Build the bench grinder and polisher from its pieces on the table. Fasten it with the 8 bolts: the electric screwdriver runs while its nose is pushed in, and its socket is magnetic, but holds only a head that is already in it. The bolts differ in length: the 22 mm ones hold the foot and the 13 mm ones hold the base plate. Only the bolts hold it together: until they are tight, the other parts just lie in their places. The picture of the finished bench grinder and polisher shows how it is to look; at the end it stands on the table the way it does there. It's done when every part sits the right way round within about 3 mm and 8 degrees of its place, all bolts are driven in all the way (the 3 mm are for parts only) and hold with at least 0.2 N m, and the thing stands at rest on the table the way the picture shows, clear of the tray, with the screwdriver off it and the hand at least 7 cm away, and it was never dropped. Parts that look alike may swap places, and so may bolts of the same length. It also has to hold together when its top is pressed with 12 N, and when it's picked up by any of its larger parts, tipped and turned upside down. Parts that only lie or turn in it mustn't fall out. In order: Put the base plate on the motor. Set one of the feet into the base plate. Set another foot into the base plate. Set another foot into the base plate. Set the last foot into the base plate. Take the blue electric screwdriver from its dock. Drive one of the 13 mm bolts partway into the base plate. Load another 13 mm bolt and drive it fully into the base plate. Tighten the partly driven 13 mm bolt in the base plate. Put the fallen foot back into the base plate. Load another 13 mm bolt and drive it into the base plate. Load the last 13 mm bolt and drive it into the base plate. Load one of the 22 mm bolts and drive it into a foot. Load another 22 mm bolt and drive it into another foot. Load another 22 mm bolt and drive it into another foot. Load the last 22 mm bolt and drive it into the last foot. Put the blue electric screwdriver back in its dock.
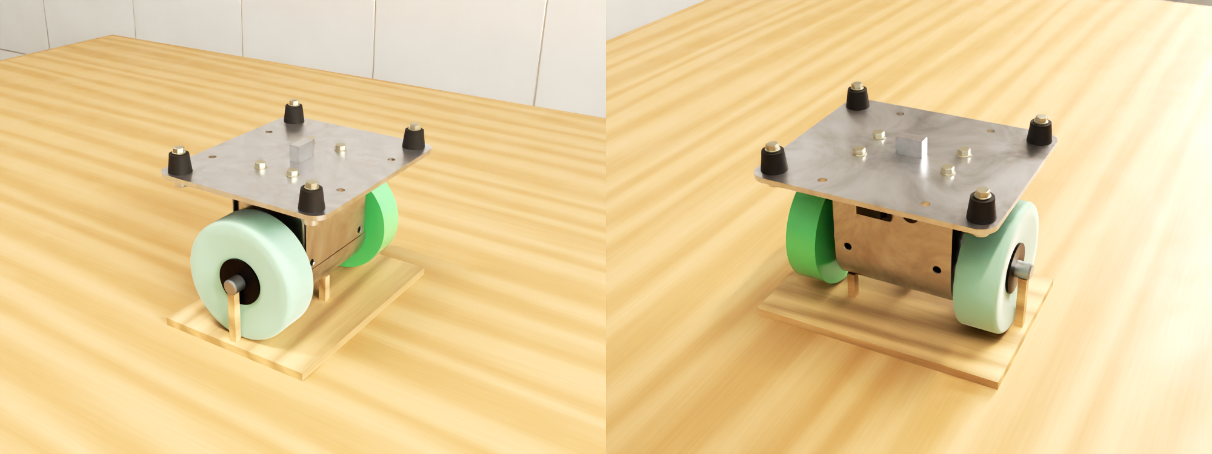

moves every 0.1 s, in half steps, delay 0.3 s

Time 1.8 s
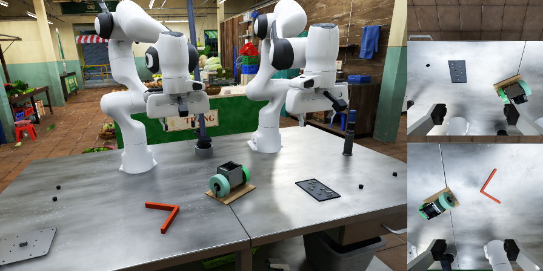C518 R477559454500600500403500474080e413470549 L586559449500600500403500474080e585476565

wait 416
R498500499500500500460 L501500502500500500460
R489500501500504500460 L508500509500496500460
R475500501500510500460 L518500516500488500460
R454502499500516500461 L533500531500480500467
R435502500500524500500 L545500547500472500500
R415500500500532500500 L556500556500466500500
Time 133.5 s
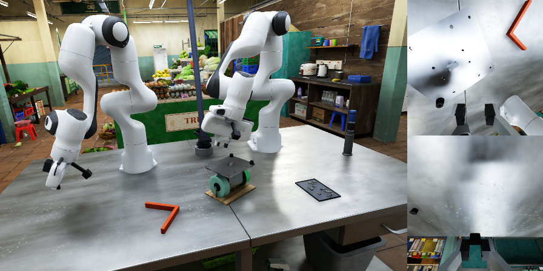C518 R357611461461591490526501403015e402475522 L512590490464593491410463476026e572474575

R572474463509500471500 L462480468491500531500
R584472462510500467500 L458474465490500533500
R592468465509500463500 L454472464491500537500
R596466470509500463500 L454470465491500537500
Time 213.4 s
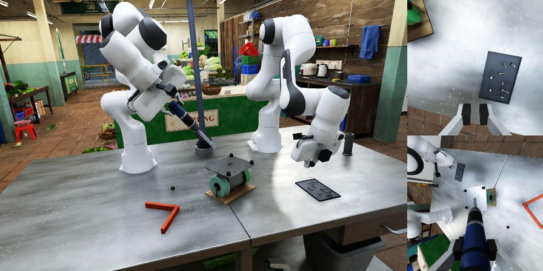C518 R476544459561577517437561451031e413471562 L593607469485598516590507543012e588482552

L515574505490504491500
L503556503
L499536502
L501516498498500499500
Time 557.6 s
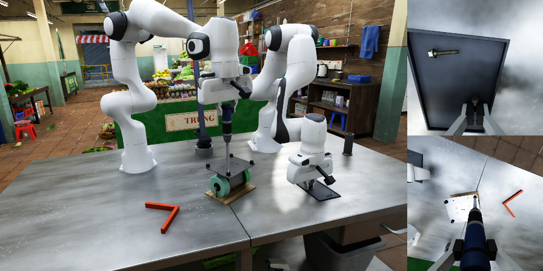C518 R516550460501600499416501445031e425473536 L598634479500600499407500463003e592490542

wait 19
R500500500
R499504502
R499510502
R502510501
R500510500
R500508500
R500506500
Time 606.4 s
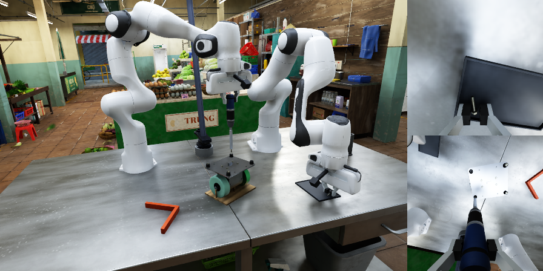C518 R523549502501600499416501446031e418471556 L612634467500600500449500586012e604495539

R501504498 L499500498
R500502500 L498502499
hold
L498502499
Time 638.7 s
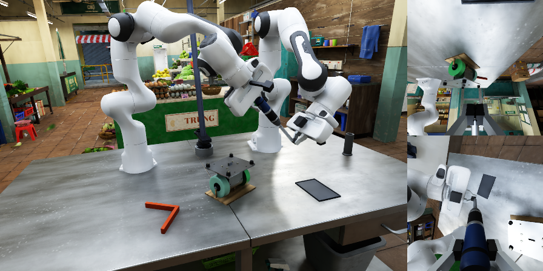C518 R549547474563576516438562451031e429474535 L581587483434572482526499403002e587472577

hold
hold
hold
hold
hold
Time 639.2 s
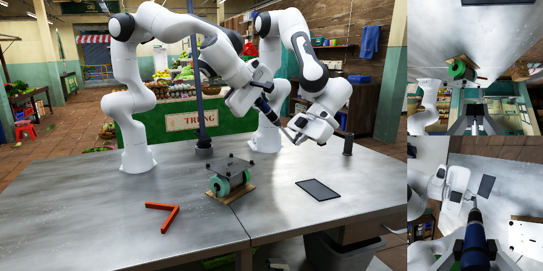C518 R550548474563576516438562452031e429474534 L582588483433572482526499403002e587472577

hold
hold
hold
hold
hold
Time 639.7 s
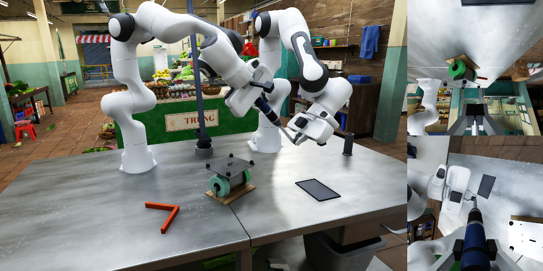C518 R550548474563576516438562452031e429474534 L582588483433572482526499403002e587472577

hold
hold
hold
hold
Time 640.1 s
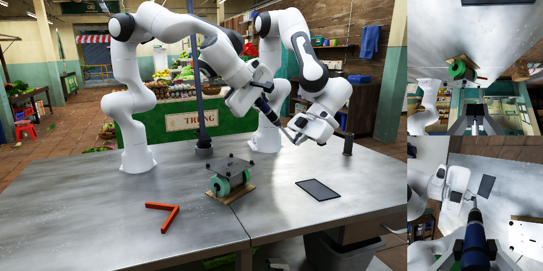C518 R550548474563576516438562452031e429474534 L582588483433572482526499403002e587472577

hold
hold
hold
hold
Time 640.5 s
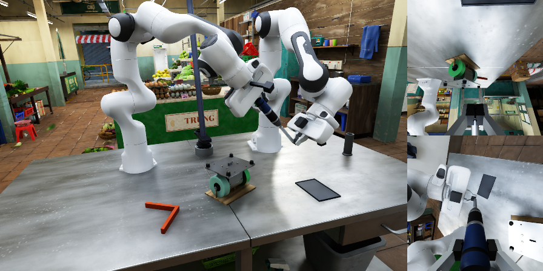C518 R550548474563576516438562452031e429474534 L582588483433572482526499403002e587472577

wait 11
L500500500500500500524
hold
hold
hold
hold
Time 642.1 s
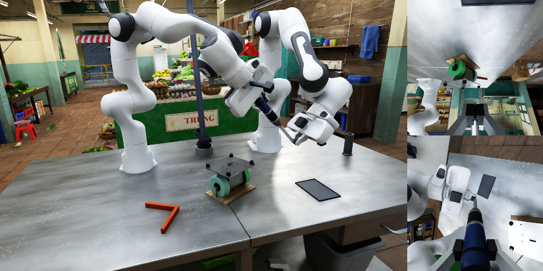C518 R550548474563576516438562451031e429474534 L582588483433572482526499403008e587472577

hold
R498496499
R494490498 L506494502
R488484499499500502500 L513486504
R481478501497500512500 L525474505
R479476506494500519500 L533464508
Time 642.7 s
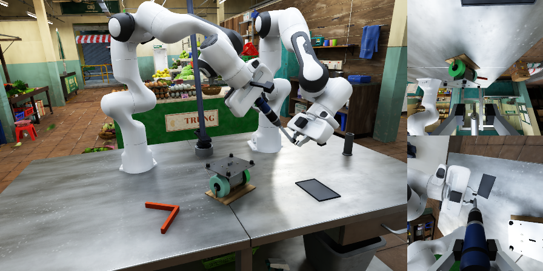C518 R550548474563576516438562451031e429474534 L582588483433572482526499403027e587472577

R484482512492500527500 L543450511
R490490514491500531500 L548446514
R493496517490500533500 L546452514
R493496517491500531500 L535462510
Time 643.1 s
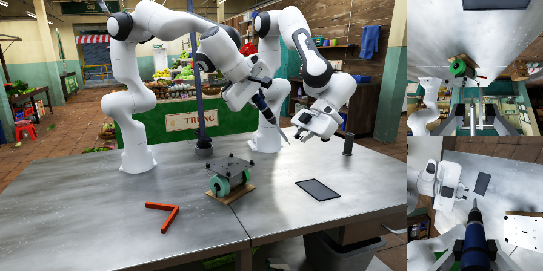C518 R546544474556581514433555450031e427473537 L587583484433572482526499403027e586471580

R494494519493498531500 L523476507
R493494517493498531500 L514484502
R493496517492500533500
R491500516491500531500
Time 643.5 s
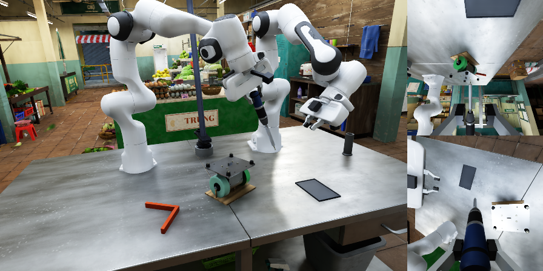C518 R544543477535593507422533447031e427473538 L596573487433572482526499403027e585471586

R494514515492500527500
R497524512494500519500
R496528505499500510500
R499518504501498502500
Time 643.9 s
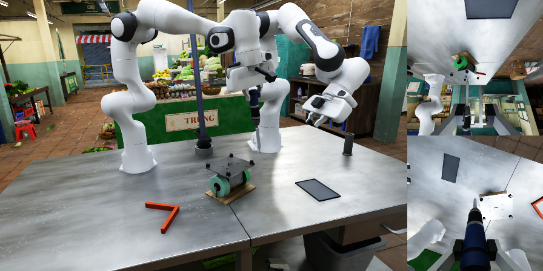C518 R542542481511599501416510446031e431474536 L598571487433572482526499403027e585471587

R499510502
hold
hold
hold
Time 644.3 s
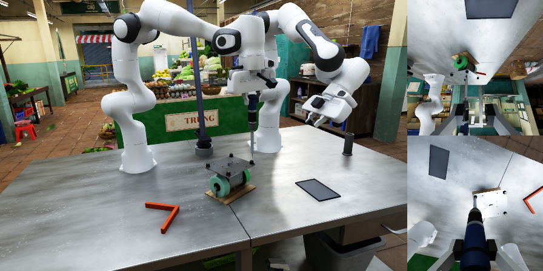C518 R541547482502600499416501446031e433475534 L598571487433572482526499403027e585471587

hold
hold
hold
hold
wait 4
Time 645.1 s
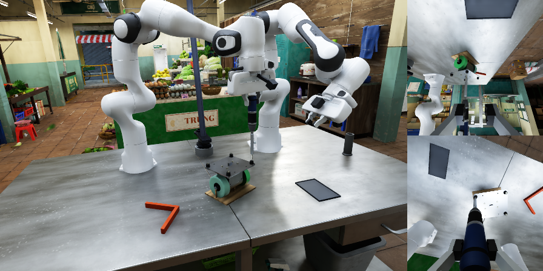C518 R541548483502600499416501445031e433475534 L598571487433572482526499403027e585471587

hold
hold
hold
hold
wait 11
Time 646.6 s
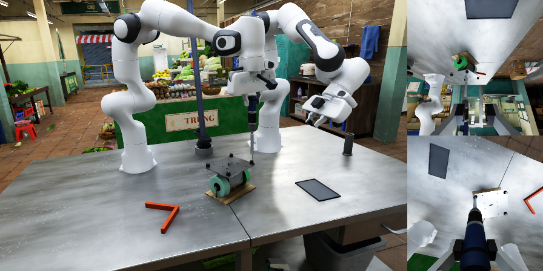C518 R541548483502600499416501445031e433475534 L598571487433572482526499403027e585471587

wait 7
R499502498
R497506497
R497506497
R498502499
R500502500
R500504500
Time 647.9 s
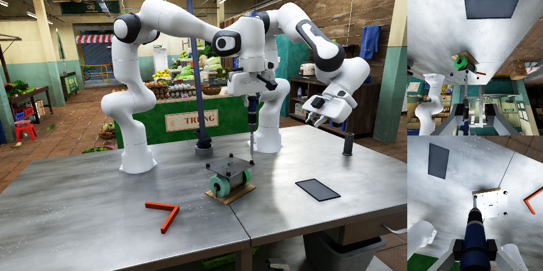C518 R541548482502600499416501445031e433475533 L598571487433572482526499403027e585471587

R500502500499500502500
hold
hold
hold
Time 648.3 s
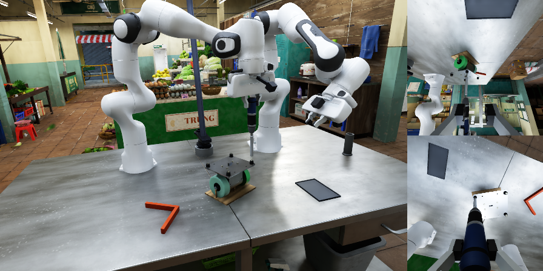C518 R541550482502600499416501445031e433475533 L598571487433572482526499403027e585471587

hold
hold
hold
hold
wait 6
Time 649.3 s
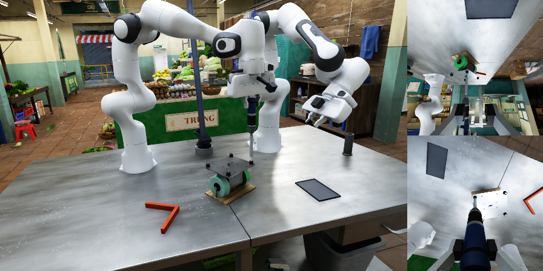C518 R541550482501600499416500445031e433475533 L598571487433572482526499403027e585471587

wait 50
R502504501
R504508501
R504512501
R502510501
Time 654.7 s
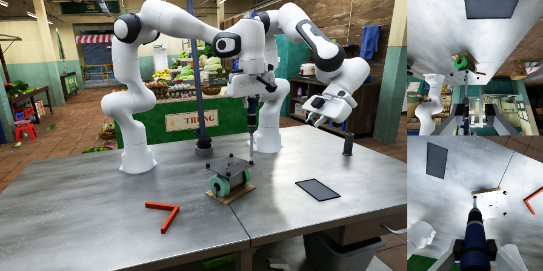C518 R541550482501600499416500445031e433475533 L598571487433572482526499403027e585471587

R499508502
R499506502
hold
R500502500
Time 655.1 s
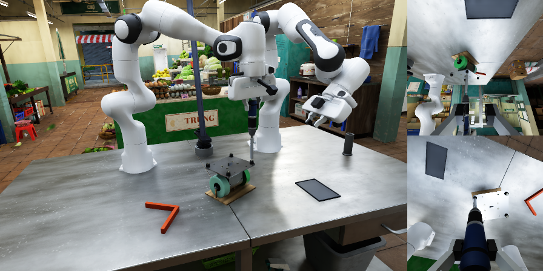C518 R541552482501600499416500445031e434475532 L598571487433572482526500403027e585471587

hold
hold
hold
hold
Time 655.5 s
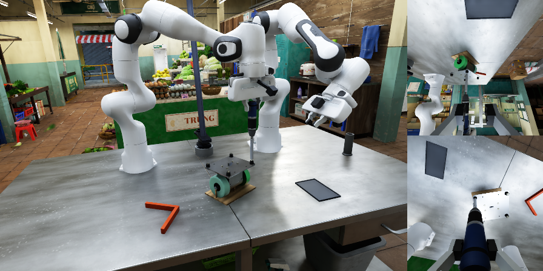C518 R541553483501600499416500445031e434475532 L598571487433572482526499403027e585471587

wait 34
L499500502500500500529
R500506500 L498498501496506499500
R500512500 L496496499494514500500
R502516501 L496494499492516500500
R502516501 L496496501492516500500
R500514500 L496494501491516502500
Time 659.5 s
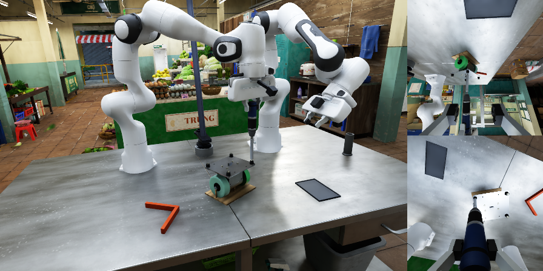C518 R541553482501600499416500445031e434475532 L597570487433572483523498403052e585471587

L496494499491518502500
R500516500 L496494499492516500500
L494494500492516500500
L494494500489522501500
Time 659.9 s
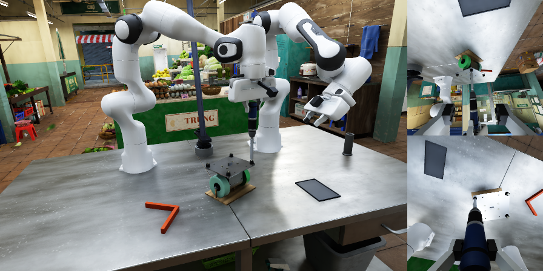C518 R542554482501600499416500445031e435476532 L597569487431571486511491401056e585471586

L494492500485526502500
L491492502482530503500
R500516500 L489490501482532505500
L492490500482532505500
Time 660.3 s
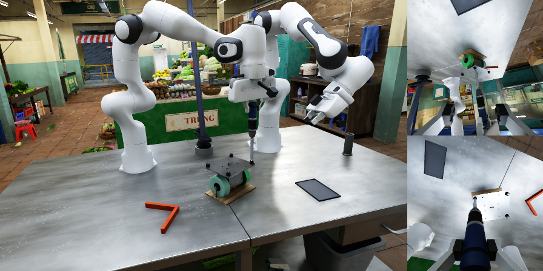C518 R542554482500600499416500445031e435476532 L595568487429570492495484401056e586471585

L494490500482530505500
R498516501 L492490500482530505500
L489490501481530507500
R500516500 L491490502481530507500
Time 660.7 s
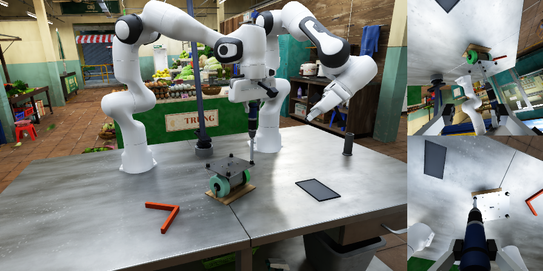C518 R542554482500600499416500445031e435476532 L593566487426567499473470409056e588471583

L492490500481530509500
R500516500 L490490499481530509500
L492488500481530509500
L491490502480530511500
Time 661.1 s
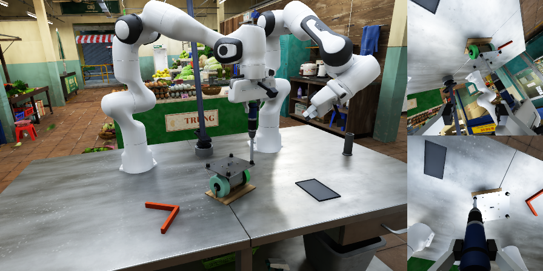C518 R542554482500600499416500445031e435476532 L592563488424564507456455422056e589472580

L491490502480528511500
R500516500 L491490502480528511500
L492488500480528511500
L492492500480528513500
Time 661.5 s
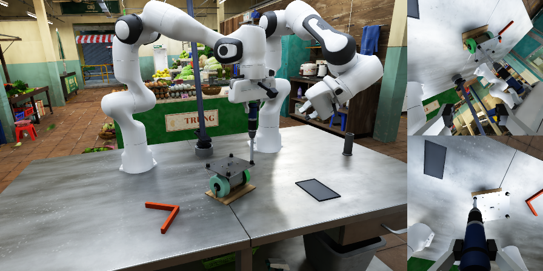C518 R542554482500600499416500445031e435476532 L590561488421560515444441442056e591472577

L490490499479528515500
L491490502479526515500
R500516500 L492490500479526515500
L492490500479526515500
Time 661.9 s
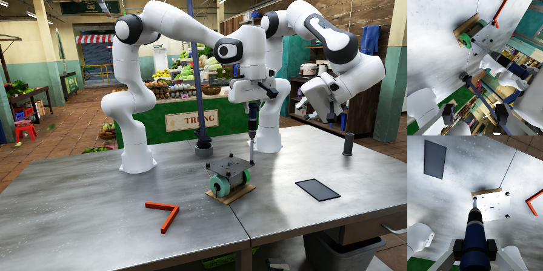C518 R542555482500600499416500445031e435476532 L588559488421556523439428465056e592473575

L491490502481526515500
L491490502481526515500
R498516501 L492490500478524517500
L490490499478524518500
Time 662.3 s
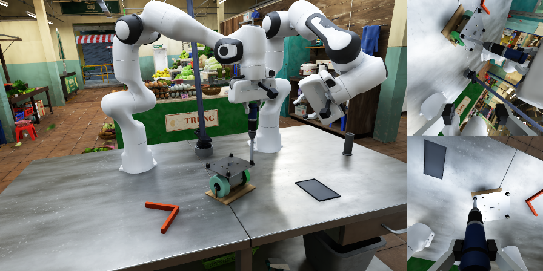C518 R542555482500600499416500445031e435476532 L586557488420552530443418490056e594474572

L492490500480524519500
R500516500 L492490500480524519500
L492488500480524519500
R500516500 L492490500480522519500
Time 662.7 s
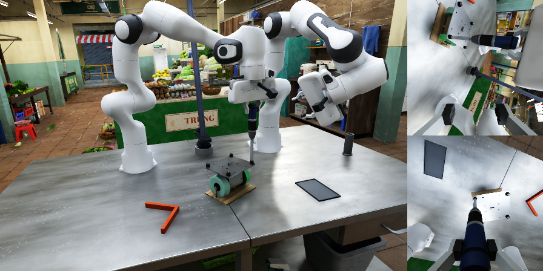C518 R542555483501600499416500445031e435476532 L584555488420547537454412513056e595475569

L491490502480522519500
L491488502479522521500
L492490500481522522500
L492490500481520523500
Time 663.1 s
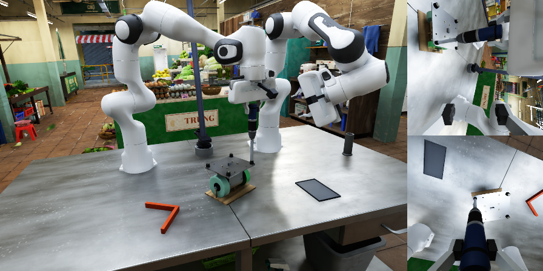C518 R542555482500600499416500445031e435476532 L582552488421542544471411534056e596476566

L492490500481520523500
L492490500479520523500
L492490500481520523500
L492490500481518523500
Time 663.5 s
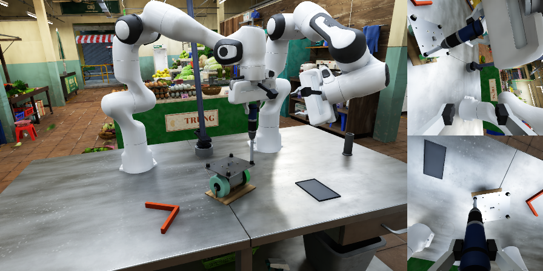C518 R542555482500600499416500445031e435476532 L580550488422536550493414551056e597478563

L492490500480518525500
L491488502480518525500
R500514500501502498500 L492490500482516526500
L492490500482516526500
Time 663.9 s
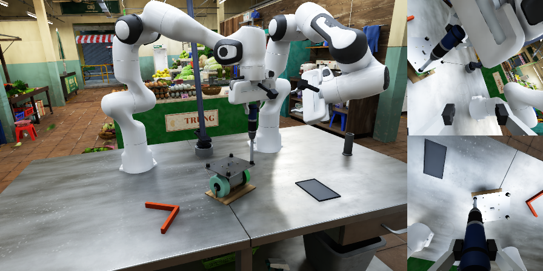C518 R542555482501600499417500444031e435476532 L578548488424531556516424563056e599479560

L492490500481516528500
L492490500481516528500
L494490500481514528500
L492488500481514528500
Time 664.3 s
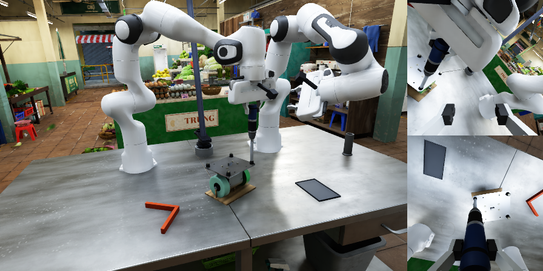C518 R542555482501600499416500445031e435476532 L576545488426525562538440570056e600481557

L492490500483514528500
L492494500484514526500
L494498500486512525500
L496508501491508516500
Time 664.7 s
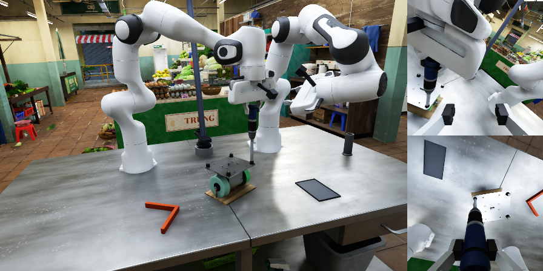C518 R542555482501600499416500445031e435476532 L575543488428519567557461572056e601483555

L499516502496502507500
L498512499499500502500
hold
hold
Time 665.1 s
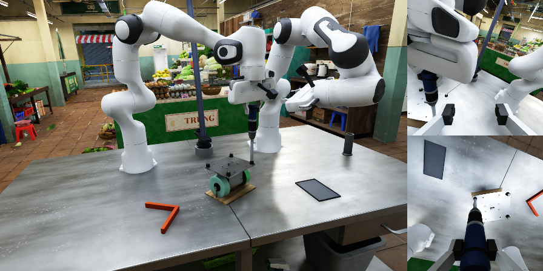C518 R542555482501600499416500445031e435476532 L574543488431515571567477570056e602485552

hold
hold
hold
hold
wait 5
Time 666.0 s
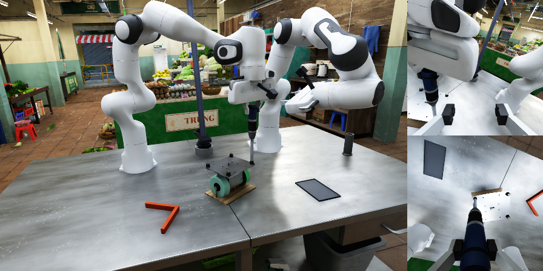C518 R542555482501600499416500446031e435476532 L573545488431514571567477570056e603485551

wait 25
R499512502 L498500499
R499504502 L492500493
R500494500 L481498486
R500480500 L468498476
R498464499501498498500 L456498466499500502500
R492440493502496494500 L442498456
R482432484503492488500 L432496447
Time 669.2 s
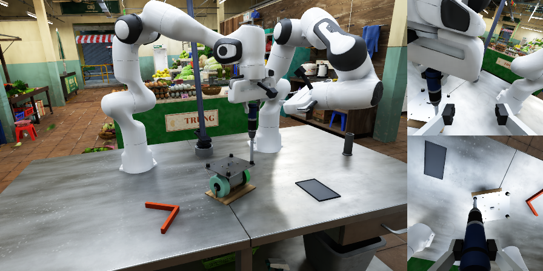C518 R542554482501600499416500446031e435476532 L571544486431514571567477570056e602486550

R466446473504486480500 L425496442
R455462468505482476500 L423496442
R451472467503482476500 L423498444
R457476470502484478500 L428498456501498502500
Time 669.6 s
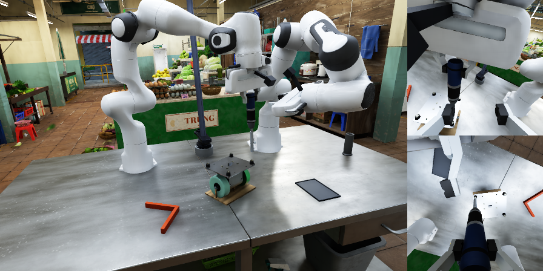C518 R539543480508600501419506441031e431474535 L558544476431514571567477570056e601490544

R468482480500488485500 L437502481
R481490488500494492500 L449504504
R493494496 L464504514
L481502513
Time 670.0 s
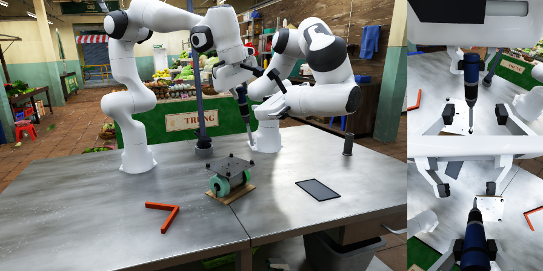C518 R529538474524597505430521431031e423471543 L542543465431513571568477570056e598497535

R500498500
L499500502
hold
hold
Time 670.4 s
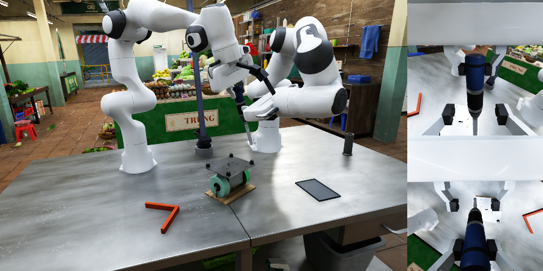C518 R528537473526596506432523430031e421471544 L535544468430513571567478570056e596496536

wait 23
L496500505
L491502510
L483504516
L477506520
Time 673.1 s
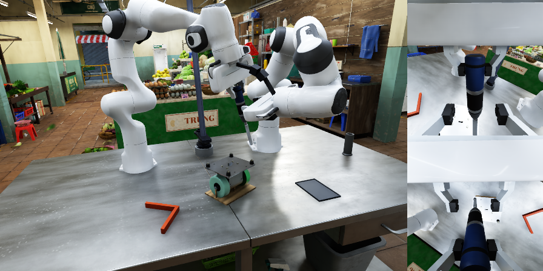C518 R528537473526596506432523430031e421471544 L536544468430513570567478571056e596496536

L476504526
L477504527
L482504520
L488504513
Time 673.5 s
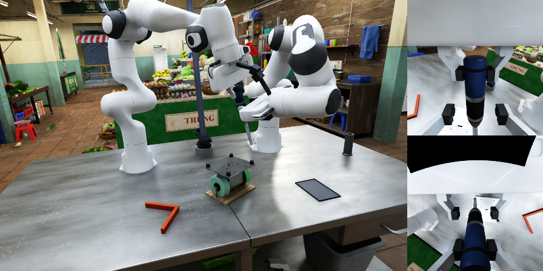C518 R528537473526596506432523430031e421471544 L532545471430513570567478571056e594494538

L494500507
L495500503
L498500501
hold
